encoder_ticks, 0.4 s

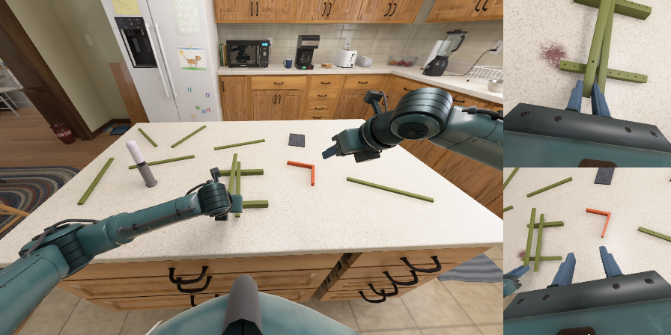R joints 84 67 -70 124 68 -76 -132, 491 -249 263, 63 11 -77, 18 -98 0, 45. L joints 53 28 -73 113 28 -91 -108, 475 65 65, 55 -2 -84, -5 -100 0, 17. Torso joints 344. Base. Head -2 39. Camera 115 -3 523, 78 -3 -63, -4 -100 0
3009,2814,1247,3464,2817,1187,541,45,2653,2364,1221,3338,2361,1015,816,17,344,0,0,2048,2024,2490

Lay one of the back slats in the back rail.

3009,2814,1247,3464,2817,1187,541,45,2647,2366,1215,3335,2352,1024,818,0,344,0,0,2048,2024,2490
